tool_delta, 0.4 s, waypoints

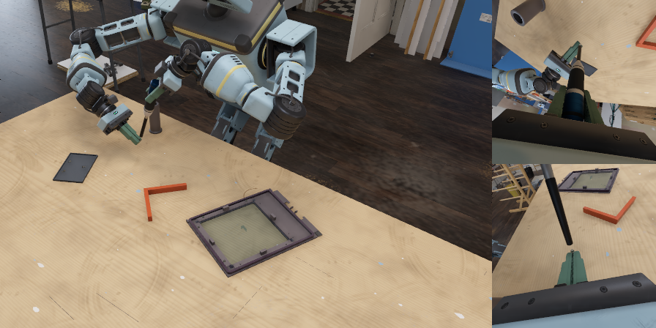R -326 912 1350, 73 58 -37, -44 -1 -90, 2. L -260 721 1314, -68 73 9, 6 18 -98, 30. Base. Camera 989, 2 59 80, 100 -4 0

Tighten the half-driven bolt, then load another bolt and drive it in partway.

R500500500500500500499 L502500505500500500470 B500500500
